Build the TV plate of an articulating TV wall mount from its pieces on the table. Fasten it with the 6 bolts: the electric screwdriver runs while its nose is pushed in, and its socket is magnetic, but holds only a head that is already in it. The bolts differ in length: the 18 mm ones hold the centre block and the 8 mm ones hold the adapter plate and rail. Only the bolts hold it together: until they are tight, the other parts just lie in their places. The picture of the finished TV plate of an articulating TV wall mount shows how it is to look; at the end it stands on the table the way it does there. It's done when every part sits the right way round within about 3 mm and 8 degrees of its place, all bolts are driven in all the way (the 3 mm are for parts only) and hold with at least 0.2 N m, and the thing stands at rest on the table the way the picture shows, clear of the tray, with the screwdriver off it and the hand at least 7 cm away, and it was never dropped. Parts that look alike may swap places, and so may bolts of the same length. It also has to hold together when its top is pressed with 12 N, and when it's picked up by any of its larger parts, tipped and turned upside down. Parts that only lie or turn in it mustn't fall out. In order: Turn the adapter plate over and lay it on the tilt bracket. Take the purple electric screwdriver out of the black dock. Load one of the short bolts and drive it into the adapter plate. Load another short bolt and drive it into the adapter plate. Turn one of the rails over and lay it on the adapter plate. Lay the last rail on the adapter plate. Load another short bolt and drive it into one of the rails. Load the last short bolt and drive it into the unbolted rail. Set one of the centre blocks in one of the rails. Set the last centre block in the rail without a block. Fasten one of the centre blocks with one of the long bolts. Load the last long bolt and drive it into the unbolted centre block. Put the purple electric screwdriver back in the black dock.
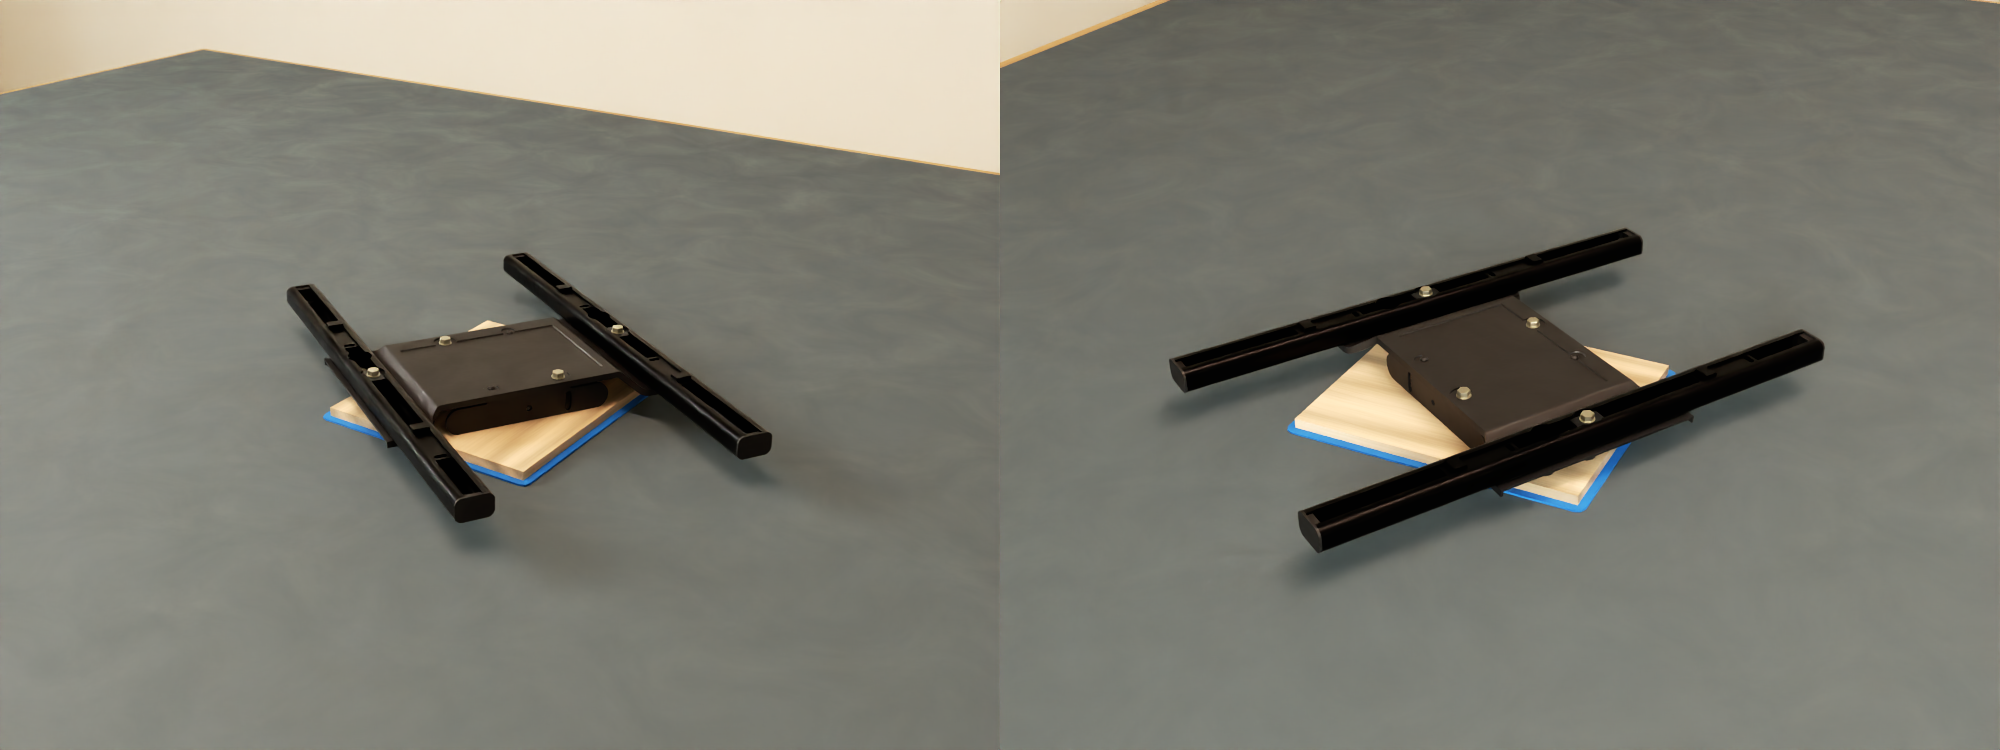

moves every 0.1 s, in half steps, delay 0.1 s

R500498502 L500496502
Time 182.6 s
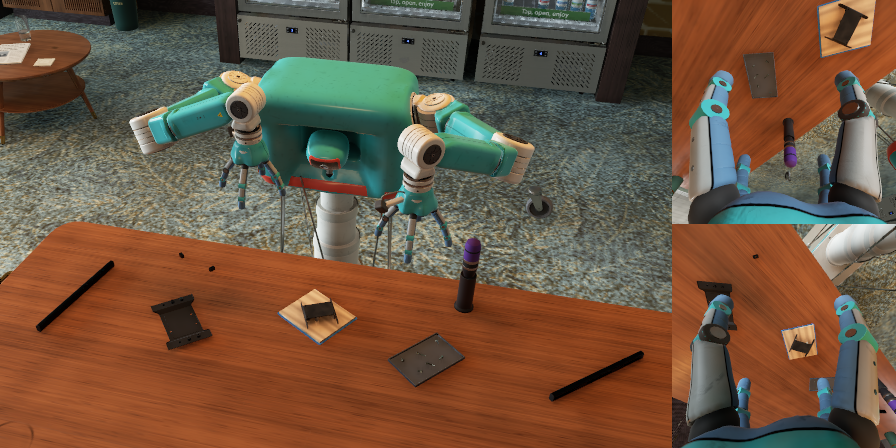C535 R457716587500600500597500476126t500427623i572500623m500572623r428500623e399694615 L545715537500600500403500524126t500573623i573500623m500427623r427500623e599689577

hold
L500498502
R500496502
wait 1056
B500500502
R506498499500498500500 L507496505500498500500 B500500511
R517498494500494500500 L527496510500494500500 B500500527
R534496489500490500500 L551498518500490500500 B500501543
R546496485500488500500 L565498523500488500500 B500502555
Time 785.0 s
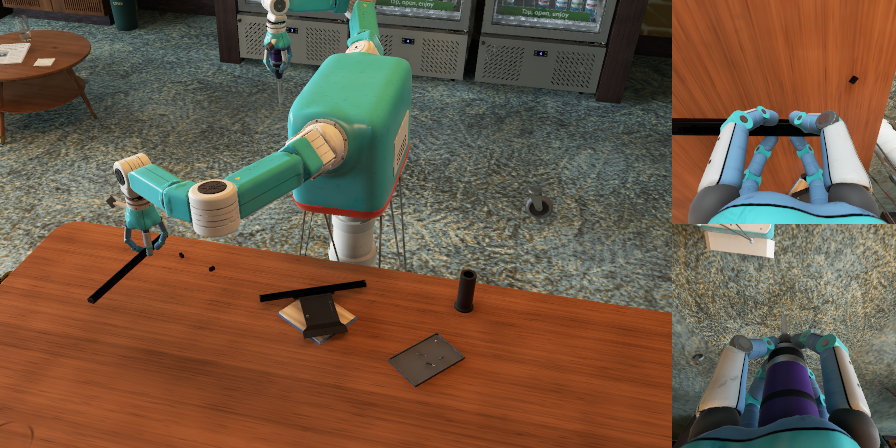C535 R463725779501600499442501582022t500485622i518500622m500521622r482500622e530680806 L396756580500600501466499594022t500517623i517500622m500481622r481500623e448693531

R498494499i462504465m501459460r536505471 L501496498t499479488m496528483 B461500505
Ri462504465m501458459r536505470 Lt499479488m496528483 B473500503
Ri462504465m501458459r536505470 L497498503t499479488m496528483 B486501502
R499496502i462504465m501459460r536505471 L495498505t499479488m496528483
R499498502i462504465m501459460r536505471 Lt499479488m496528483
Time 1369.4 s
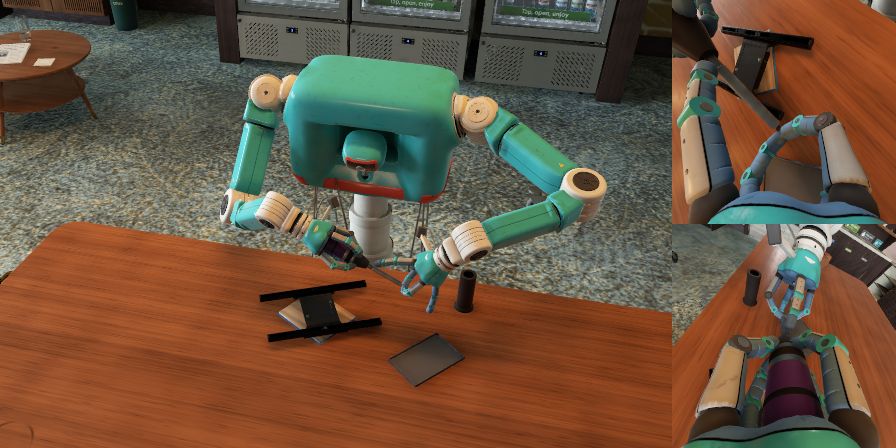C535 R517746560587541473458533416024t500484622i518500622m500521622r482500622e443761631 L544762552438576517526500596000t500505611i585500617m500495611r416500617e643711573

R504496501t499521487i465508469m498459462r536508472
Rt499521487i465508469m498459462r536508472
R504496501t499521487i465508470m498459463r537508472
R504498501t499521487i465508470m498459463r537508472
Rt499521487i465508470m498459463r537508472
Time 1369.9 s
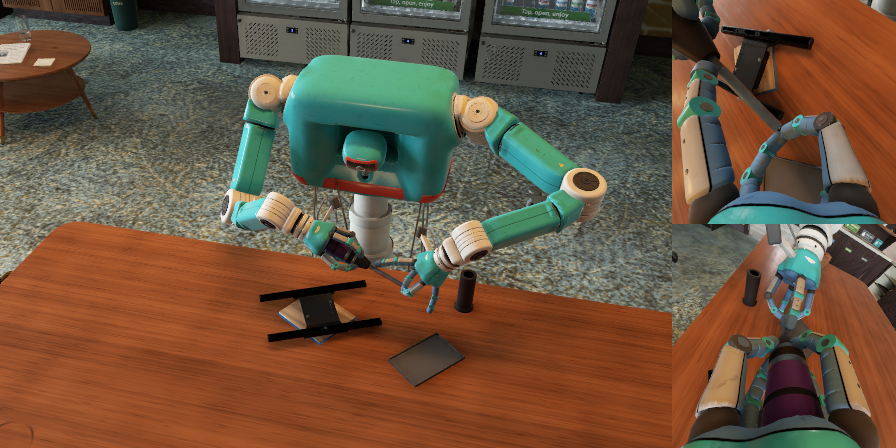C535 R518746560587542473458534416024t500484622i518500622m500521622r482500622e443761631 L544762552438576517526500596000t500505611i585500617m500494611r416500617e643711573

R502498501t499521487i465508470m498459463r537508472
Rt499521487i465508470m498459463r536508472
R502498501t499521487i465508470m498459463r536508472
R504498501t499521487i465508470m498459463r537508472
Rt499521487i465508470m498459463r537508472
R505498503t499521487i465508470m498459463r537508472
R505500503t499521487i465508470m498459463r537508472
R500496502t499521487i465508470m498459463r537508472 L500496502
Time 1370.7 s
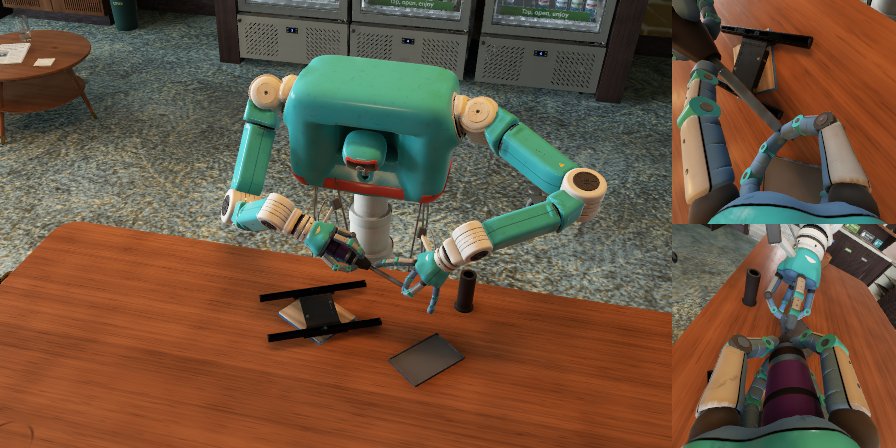C535 R518747560587541473458533416024t500484622i518500622m500521622r482500622e443761631 L545763552438577517526500596000t500505611i585500617m500494611r416500617e643711573

Rt499521487i465508470m498459463r536508472
Rt499521487i465508470m498459463r537508472
Rt499521487i465508470m498459463r537508472
Rt499521487i465508470m498459463r537508472
Rt499521487i465508470m498459463r537508472
Rt499521487i465508470m498459463r537508472
Rt499521487i465508470m498459463r537508472
Rt499521487i465508470m498459463r537508472
Rt499521487i465508470m498459463r537508472
Rt499521487i465508470m498459463r537508472
R497492505t499521487i465508470m498459463r537508472
R489488507t499521487i465508470m498459463r537508472
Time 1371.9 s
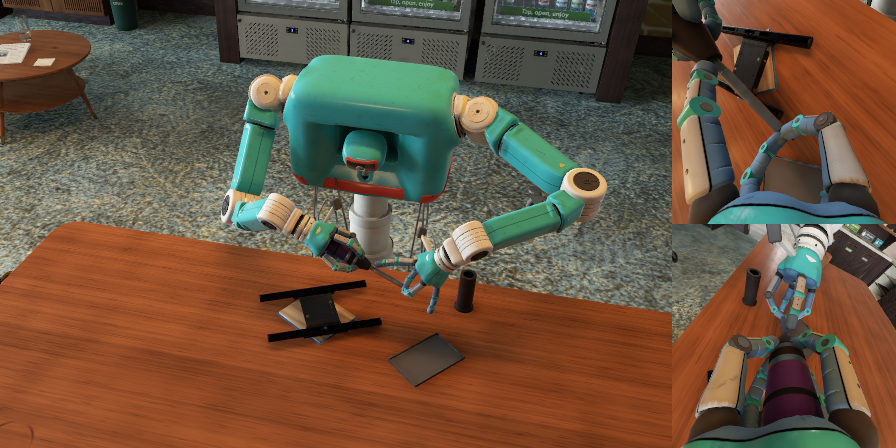C535 R518747560587542473458533416024t500484622i518500622m500521622r482500622e443761631 L545763552438576517526500596000t500505611i585500617m500494611r416500617e643711573

R481486507t499521487i465508470m498459463r537508472
R477484506t499521487i465508470m498459463r537508472
R475482508t499521487i465508470m498459463r537508472
R475482508t499521487i465508470m498459463r537508472
R485488506t499521487i465508470m498459463r537508472
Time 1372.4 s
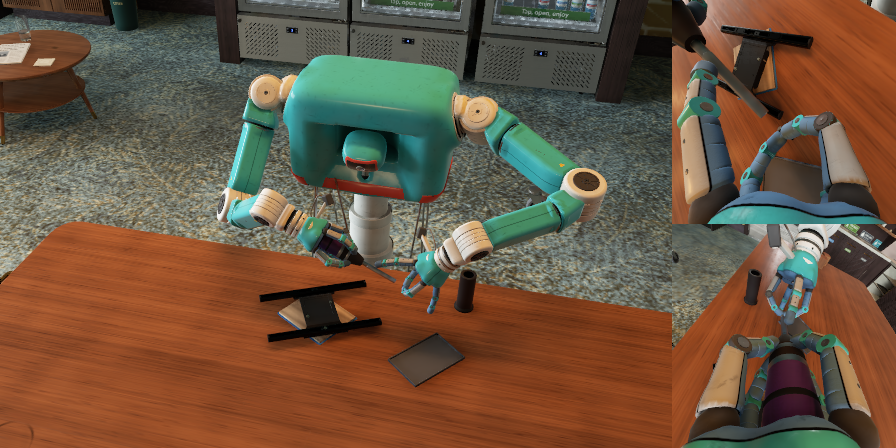C535 R513744561587541473458533416024t500484622i518500622m500521622r482500622e440760632 L545763552438576517526500596000t500505611i585500617m500494611r416500617e643711573

R495492503t499521487i465508470m498459463r537508472
Rt499521487i465508470m498459463r537508472
Rt499521487i465508470m498459463r537508472
Rt499521487i465508470m498459463r537508472
Rt499521487i465508470m497459463r537508472
Rt499521487i465508470m497459463r537508472
Rt499521487i465508470m497459463r537508472
Rt499521487i465508470m497459463r537508472
Rt499521487i465508470m497459463r537508472
Rt499521487i465508470m497459463r537508472
Rt499521487i465508470m497459463r537508472
Rt499521487i465508470m497459463r537508472
Rt499521487i465509470m497459463r537508472
Rt499521487i465509470m497459463r537508472
Rt499521487i465509470m497459463r537508472
Rt499521487i465509470m497459463r537508472
Rt499521487i465509470m497459463r537508472
Rt499521487i465509470m497459463r537508472
Rt499521487i465509470m497459463r537508472
Rt499521487i465509470m497459463r537508472
Rt499521487i465509470m497459463r537508472
Rt499521487i465509470m497459463r537508472
Rt499521487i465509470m497459463r537508472
Rt499521487i465509470m497459463r537508472
Rt499521487i465509470m497459463r537508472
Rt499521487i465509470m497459463r537508472
Rt499521487i465509470m497459463r537508472
Rt499521487i465509470m497459463r537508472
R497492503506502499500t499521487i465509470m497459463r537508472
R495490503516508496500t499521487i465509470m497459463r537508472 L503496505500502500500
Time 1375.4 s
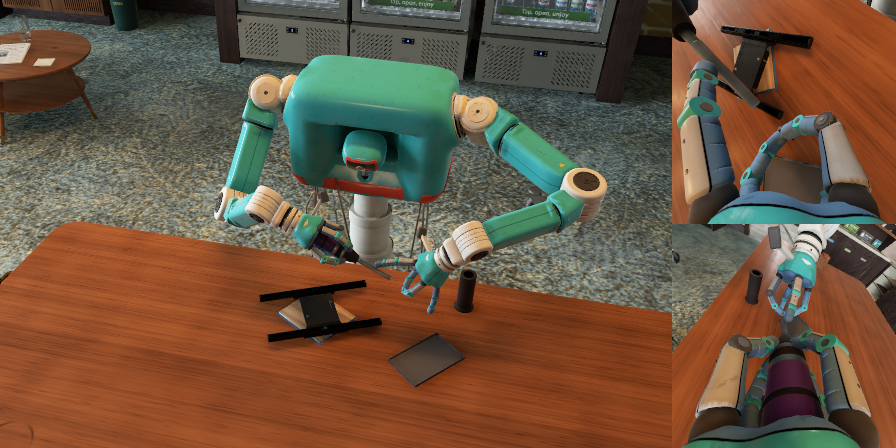C535 R511743562587541473458534416024t500484622i518500622m500521622r482500622e439760632 L545763552438576517526500596000t500505611i585500617m500494611r416500617e643711573

R493486504524512496500t499521487i465509470m497459463r537508472 L505496505
R491484506530516495500t499521487i465509470m497459463r537508472
R491484506531516492500t499521487i465509470m497459463r537508472
R491486506531516492500t499521487i465509470m497459463r537508472
R491484506529516493500t499521487i465509470m497459463r537508472
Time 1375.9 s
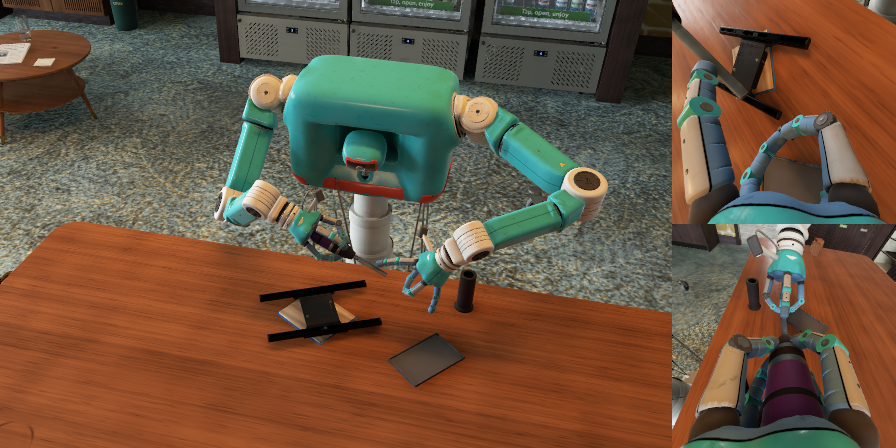C535 R509741563586543473450556433024t500484622i518500622m500521622r482500622e439760632 L545763552438576518527500596000t500505611i585500617m500494611r416500617e643711574

R493484506523514494500t499521487i465509470m497459463r537508472
R495488503518510497500t499521487i465509470m497459463r537508472
Rt499521487i465509470m497459463r537508472
Rt499521487i465509470m497459463r537508472
Rt499521487i465509470m497459463r537508472
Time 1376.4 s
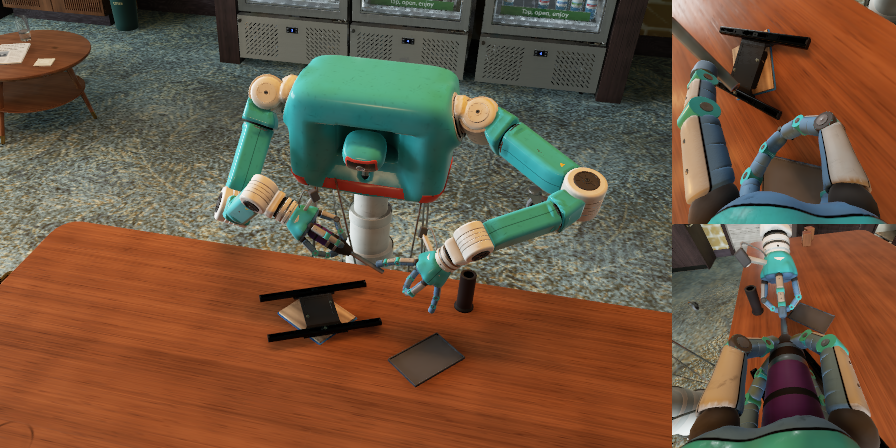C535 R507739563585545472447567448024t500484622i518500622m500521622r482500622e439759631 L545763552438576518527500596000t500505611i585500617m500494611r416500617e643711574

Rt499521487i465509470m497459463r537508472 Lm500504497
Rt499521487i465509470m497459463r537508472
Rt499521487i465509470m497459463r537508472
Rt499521487i465509470m497459463r537508472
Rt499521487i465509470m497459463r537508472
Rt499521487i465509470m497459462r537508471
Rt499521487i465509470m497459462r537508471
Rt499521487i465509470m497459462r537508472
Rt499521487i465509470m497459462r537508472
Rt499521487i465509470m497459462r537508472
Rt499521487i465509470m497459462r537508471
Rt499521487i465509470m497459462r537508471
Rt499521487i465509470m497459462r537508472
Rt499521487i465509470m497459462r537508472
Rt499521487i465509470m497459462r537508472
Rt499521487i465509470m497459462r537508471
Rt499521487i465509470m497459462r537508471
Rt499521487i465509470m497459462r537508471
Rt499521487i465509470m497459462r537508472
Rt499521487i465509470m497459462r537508472
Rt499521487i465509470m497459462r537508471
Rt499521487i465509470m497459462r537508471
Rt499521487i465509470m497459462r537508471
Rt499521487i465509470m497459462r537508472
Rt499521487i465509470m497459462r537508472
Rt499521487i465509470m497459462r537508471
Rt499521487i465509470m497459462r537508471
Rt499521487i465509470m497459462r537508471
Rt499521487i465509470m497459462r537508472
Rt499521487i465509470m497459462r537508472
Rt499521487i465509470m497459462r537508471
Rt499521487i465509470m497459462r537508471
Rt499521487i465509470m497459462r537508471
Rt499521487i465509470m497459462r537508471
Rt499521487i465509470m497459462r537508471
Rt499521487i465509470m497459462r537508471
Rt499521487i465509470m497459462r537508471
Rt499521487i465509470m497459462r537508471
Rt499521487i465509470m497459462r537508471
Rt499521487i465509470m497459462r537508471
Rt499521487i465509470m497459462r537508471
Rt499521487i465509470m497459462r537508471
Rt499521487i465509470m497459462r537508471
Rt499521487i465509470m497459462r537508471
Rt499521487i465509470m497459462r537508471
Rt499521487i465509470m497459462r537508471
Rt499521487i465509470m497459462r537508471
Rt499521487i465509470m497459462r537508471
Rt499521487i465509470m497459462r537508471
Rt499521487i465509470m497459462r537508471
Rt499521487i465509470m497459462r537508471
Rt499521487i465509470m497459462r537508471
Rt499521487i465509470m497459462r537508471
Rt499521487i465509470m497459462r537508471
Rt499521487i465509470m497459462r537508471
Rt499521487i465509470m497459462r537508471
Rt499521487i465509470m497459462r537508471
Rt499521487i465509470m497459462r537508471
Rt499521487i465509470m497459462r537508471
Rt499521487i465509470m497459462r537508471
Rt499521487i465509470m497459462r537508471
Rt499521487i465509470m497459462r537508471
Rt499521487i465509470m497459462r537508471
Rt499521487i465509470m497459462r537508471
Rt499521487i465509470m497459462r537508471
R500496502502500500500t499521487i465509470m497459462r537508471
R506498500510504498500t499521487i465509470m497459462r537508471
R514502498517510494500t499521487i465509470m497459462r537508471
R518506497523514492500t499521487i465509470m497459462r537508471
R517506496525514494500t499521487i465509470m497459462r537508471
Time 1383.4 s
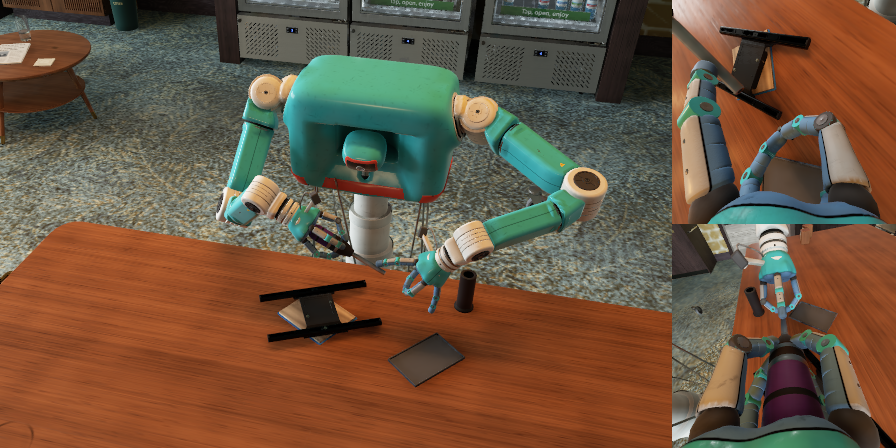C535 R509740563585545472447572455024t500484622i518500622m500521622r482500622e440760631 L545763552438576518527500596000t500505611i585500617m500494611r416500617e643711574

R517506496527514493500t499521487i465509470m497459462r537508471
R520504497527514493500t499521487i465509470m497459462r537508471 L500496502
R520506497527514493500t499521487i465509470m497459462r537508471
R520506497523514494500t499521487i465509470m497459462r537508471
R519508495516510496500t499521487i465509470m497459462r537508471
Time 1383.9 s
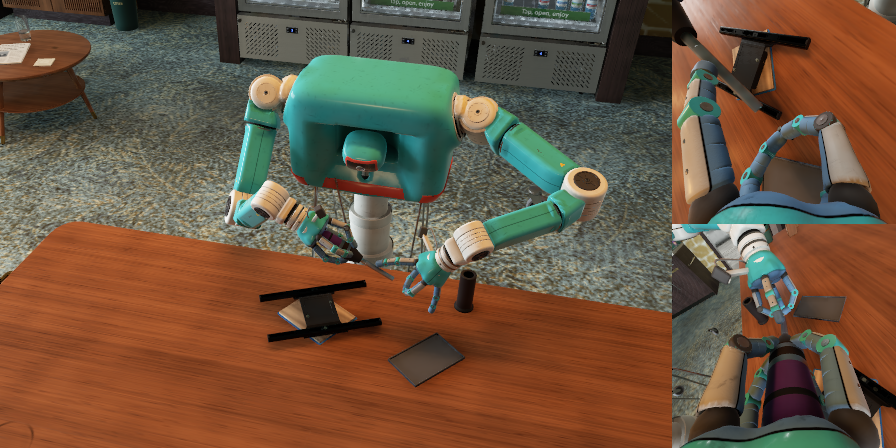C535 R514743561584546473448584482024t500484622i518500622m500521622r482500622e446761630 L545763552438576518527500596000t500505611i585500617m500494611r416500617e643711574

R518504497508504498500t499521487i465509470m497459462r537508471
R510500499t499521487i465509470m497459462r537508471
Rt499521487i465509470m497459462r537508471 L500494502
Rt499521487i465509470m497459462r537508471
R500494502t499521487i465509470m497459462r537508471
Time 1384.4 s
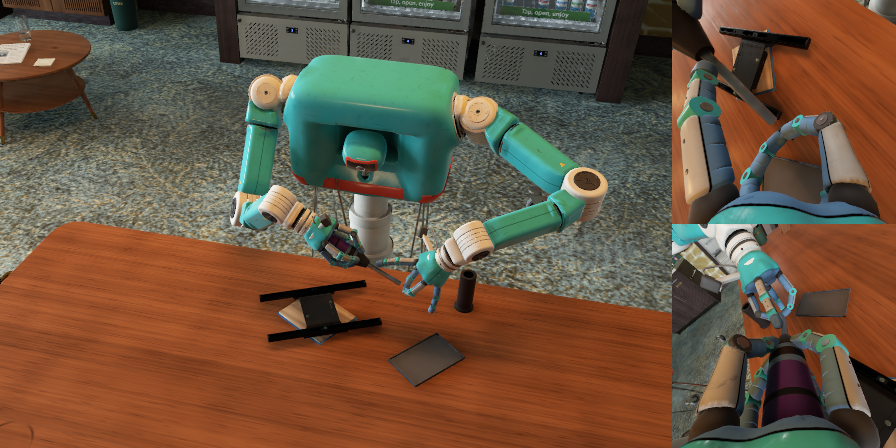C535 R517745560584547472449586491024t500484622i518500622m500521622r482500622e449762630 L545763552438576518527500596000t500505611i585500617m500494611r416500617e643711574

Rt499521487i465509470m497459462r537508471
Rt499521487i465509470m497459462r537508471
Rt499521487i465509470m497459462r537508471
Rt499521487i465509470m497459462r537508471
Rt499521487i465509470m497459462r537508471
Rt499521487i465509470m497459462r537508471
Rt499521487i465509470m497459462r537508471
Rt499521487i465509470m497459462r537508471
Rt499521487i465509470m497459462r537508471
Rt499521487i465509470m497459462r537508471
Rt499521487i465509470m497459462r537508471
Rt499521487i465509470m497459462r537508471
Rt499521487i465509470m497459462r537508471
Rt499521487i465509470m497459462r537508471
Rt499521487i465509470m497459462r537508471
Rt499521487i465509470m497459462r537508471
Rt499521487i465509470m497459462r537508471
Rt499521487i465509470m497459462r537508471
Rt499521487i465509470m497459462r537508471
Rt499521487i465509470m497459462r537508471
Rt499521487i465509470m497459462r537508471
Rt499521487i465509470m497459462r537508471
Rt499521487i465509470m497459462r537508471
Rt499521487i465509470m497459462r537508471
Rt499521487i465509470m497459462r537508471
Rt499521487i465509470m497459462r537508471
R504496501t499521487i465509470m497459462r537508471
R508496500t499521487i465509470m497459462r537508471
R508496500t499521487i465509470m497459462r537508471
Rt499521487i465509470m497459462r537508471
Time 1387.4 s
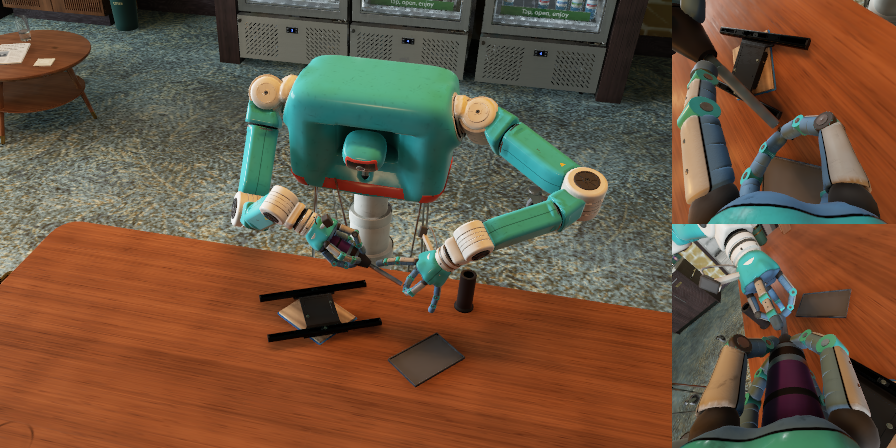C535 R518745560584547472449586491024t500484622i518500622m500521622r482500622e449762630 L545762552438576518527500596000t500505611i585500617m500494611r416500617e643711574

Rt499521487i465509470m497459462r537508471
Rt499521487i465509470m497459462r537508471
Rt499521487i465509470m497459462r537508471
Rt499521487i465509470m497459462r537508471
Rt499521487i465509470m497459462r537508471
Rt499521487i465509470m497459462r537508471
Rt499521487i465509470m497459462r537508471
Rt499521487i465509470m497459462r537508471
Rt499521487i465509471m497459462r537508472
R501496504t499521487i465509471m497459462r537508472
Rt499521487i465509470m497459462r537508471
Rt499521487i465509470m497459462r537508471
Rt499521487i465509470m497459462r537508471
Rt499521487i465509471m497459462r537508472
Rt499521487i465509471m497459462r537508472
Rt499521487i465509470m497459462r537508471
Rt499521487i465509470m497459462r537508471
Rt499521487i465509471m497459462r537508472
R498494500t499521487i465509471m497459462r537508472
Rt499521487i465509471m497459462r537508472
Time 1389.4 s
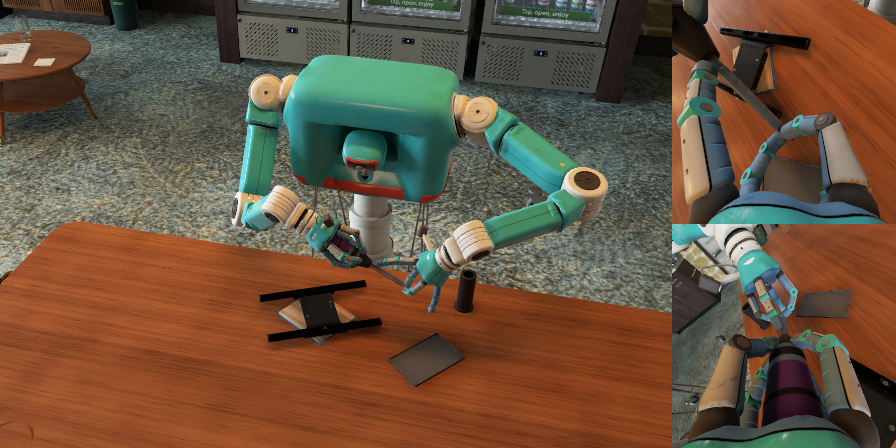C535 R519746560584547472449586491024t500484622i518500622m500521622r482500622e450762630 L545762552438576518527500596000t500505611i585500617m500494611r416500617e643711574

Rt499521487i465509470m497459462r537508471
Rt499521487i465509470m497459462r537508471
Rt499521487i465509471m497459462r537508472
Rt499521487i465509471m497459462r537508472
Rt499521487i465509471m497459462r537508472
Rt499521487i465509470m497459462r537508471
Rt499521487i465509470m497459462r537508471
Rt499521487i465509471m497459462r537508472
Rt499521487i465509471m497459462r537508472
R502496501t499521487i465509471m497459462r537508472
Rt499521487i465509471m497459462r537508472
R504496501t499521487i465509471m497459462r537508472
Rt499521487i465509471m497459462r537508472
R502496501t499521487i465509471m497459462r537508472
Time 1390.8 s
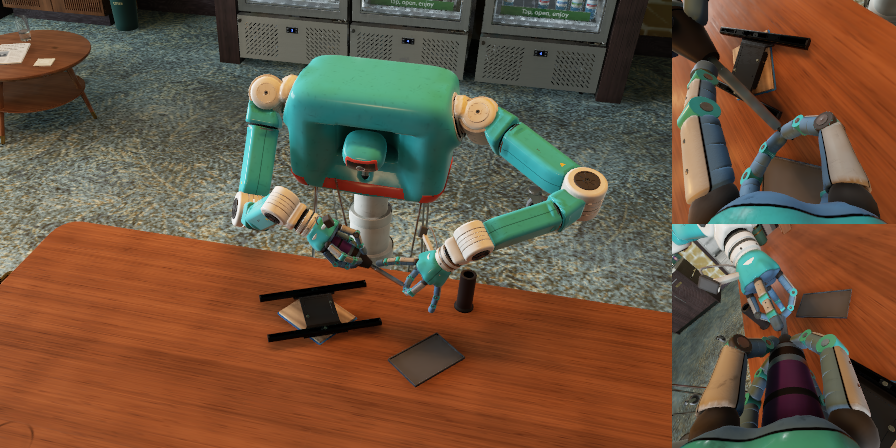C535 R519746560584547472449586491024t500484622i518500622m500521622r482500622e450762630 L545762552438576518527500596000t500505611i585500617m500494611r416500617e643711574

R502496501t499521487i465509471m497459462r537508472
R502498501t499521487i465509471m497459462r537508472
R502498501t499521487i465509471m497459462r537508472
R502498501t499521487i465509471m497459462r537508472
R502498501t499521487i465509471m497459462r537508472
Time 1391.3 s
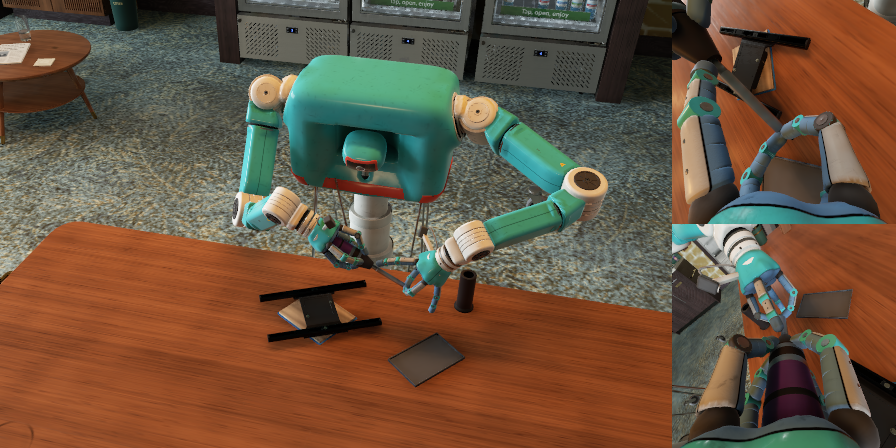C535 R519746560584547472449586491024t500484622i518500622m500521622r482500622e450762630 L545762552438576518527500596000t500505611i585500617m500494611r416500617e643711574

R504498501t499521487i465509471m497459462r537508472
Rt499521487i465509471m497459462r537508472
Rt499521487i465509471m497459462r537508471 L499496502
R500494502t499521487i465509471m497459462r537508471 L500496502
Rt499521487i465509471m497459462r537508472
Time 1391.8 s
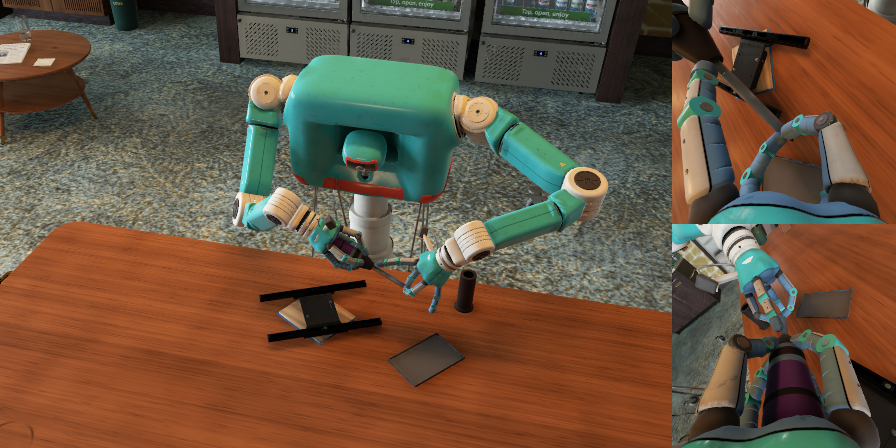C535 R520747560584547472449586491024t500484622i518500622m500521622r482500622e450762630 L546763552438577518527500596000t500506611i585500617m500494611r416500617e644711574

Rt499521487i465509471m497459462r537508472
Rt499521487i465509471m497459462r537508472
Rt499521487i465509471m497459462r537508471 Lt500497498
Rt499521487i465509471m497459462r537508471
Rt499521487i465509471m497459462r537508472
Rt499521487i465509471m497459462r537508472
R500496502t499521487i465509471m497459462r537508472
Rt499521487i465509471m497459462r537508471
R497494503t499521487i465509471m497459462r537508471
R493490504t499521487i465509471m497459462r537508472
R485484506t499521487i465509471m497459462r537508472
R477480508t499521487i465509471m497459462r537508471
R475480508t499521487i465509471m497459462r537508471
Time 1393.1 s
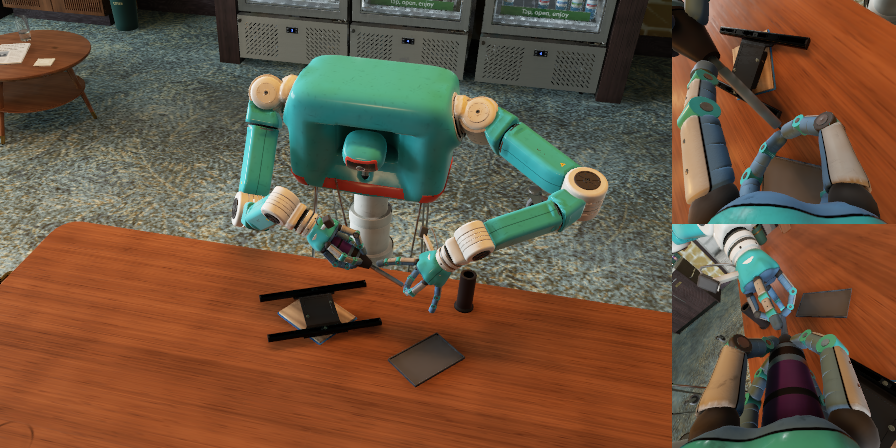C535 R518745560584547472449585491024t500484622i518500622m500521622r482500622e449762630 L546762552438576518527500596000t500506611i585500617m500494611r416500617e644711574

R475482508t499521487i465509471m497459462r537508471
R481486507t499521487i465509471m497459462r537508472
Rt499521487i465509471m497459462r537508472
Rt499521487i465509471m497459462r537508471
Rt499521487i465509471m497459462r537508471
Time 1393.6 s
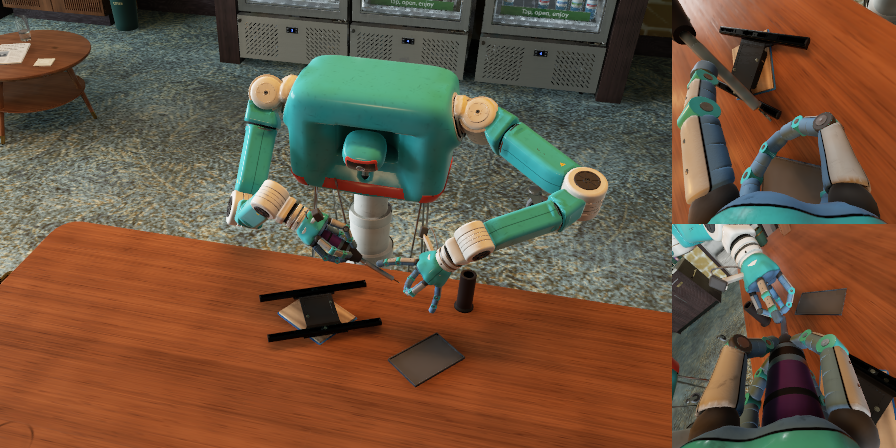C535 R513743561584547472449586491024t500484622i518500622m500521622r482500622e446761630 L546763552438576518527500596000t500504611i585500617m500496610r416500617e644711574

Rt499521487i465509471m497459462r537508471
Rt499521487i465509471m497459462r537508472
Rt499521487i465509471m497459462r537508472
Rt499521487i465509471m497459462r537508471
Rt499521487i465509471m497459462r537508471
Rt499521487i465509471m497459462r537508471
Rt499521487i465509471m497459462r537508472
Rt499521487i465509471m497459462r537508472
Rt499521487i465509471m497459462r537508471
Rt499521487i465509471m497459462r537508471
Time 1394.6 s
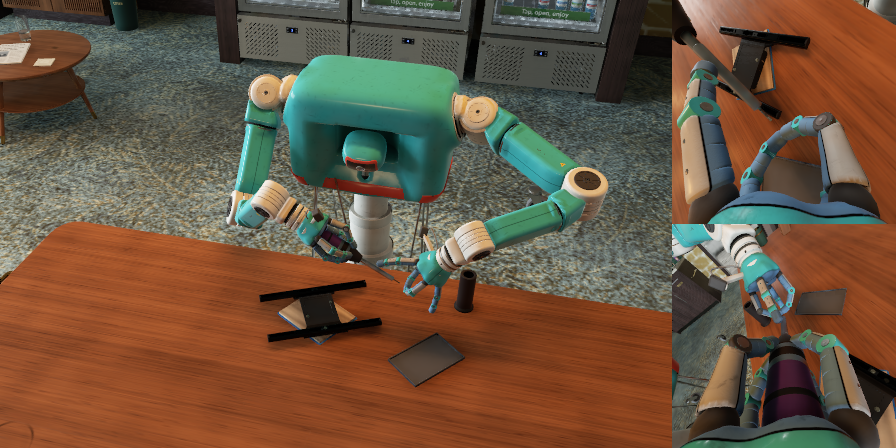C535 R513743561584547472449586491024t500484622i518500622m500521622r482500622e446761630 L546763552438576518527500596000t500504611i585500617m500496610r416500617e644711574

Rt499521487i465509471m497459462r537508471
Rt499521487i465509471m497459462r537508471
Rt499521487i465509471m497459462r537508471
Rt499521487i465509471m497459462r537508471
Rt499521487i465509471m497459462r537508471
Rt499521487i465509471m497459462r537508471
Rt499521487i465509471m497459462r537508471
Rt499521487i465509471m497459462r537508471
Rt499521487i465509471m497459462r537508471
Rt499521487i465509471m497459462r537508471
Rt499521487i465509471m497459462r537508471
Rt499521487i465509471m497459462r537508471
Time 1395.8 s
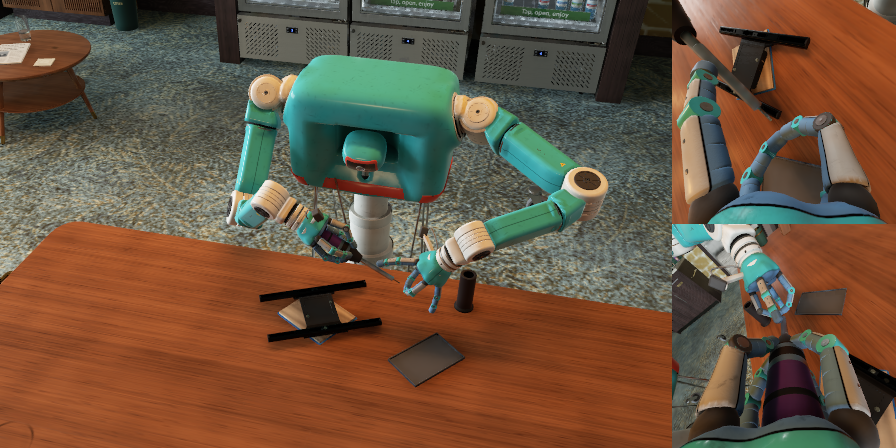C535 R513743561584547472449586491024t500484622i518500622m500521622r482500622e446761630 L546763552438576518527500596000t500504611i585500617m500496610r416500617e644711574

Rt499521487i465509471m497459462r537508471
Rt499521487i465509471m497459462r537508471
Rt499521487i465509471m497459462r537508471
Rt499521487i465509471m497459462r537508471
R491490506t499521487i465509471m497459462r537508471 Lt500494495i501500500m500510493r499500499
R476482510t499521487i465509471m497459462r537507471 Lt500488489i500500501m500518483r500500499
R468478512498498509500t499521487i465509471m497459462r537507471 L506496499503496495500t500483483i497500502m500524473r503500502
R470478514495494522500t499521487i465509471m497459462r537507471 L518494491507488488500t500483483i497500502r505500503
R479482514493490529500t499521487i465509471m497459462r537507471 L531490484510480483500i499500501m500524473
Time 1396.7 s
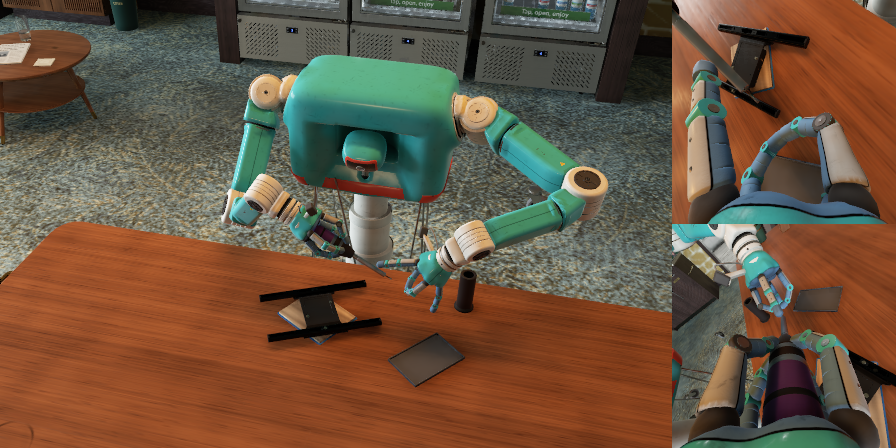C535 R508740563582550473445583489024t500484622i518500622m500521622r482500622e443760630 L546763552440578518525497597000t500503610i584500618m500496610r417500618e644711574

R485486514494490533500t499521487i465509471m497459462r537507471 L539490482512476481500i498500501r506500503
R487486514494488533500t499521487i465509471m497459462r537507471 L541490481511474479500i499500501m500525472
R486484512494488533500t499521487i465509471m497459462r537507471 L541488481511472479500i499500500r504500502
R488486511496486532500t499521487i465509471m497459462r537507471 L539488482511472479500t500483483i499500500
R489486513496486532500t499521487i465509471m497459462r537507471 L539488482511474479500i501500499
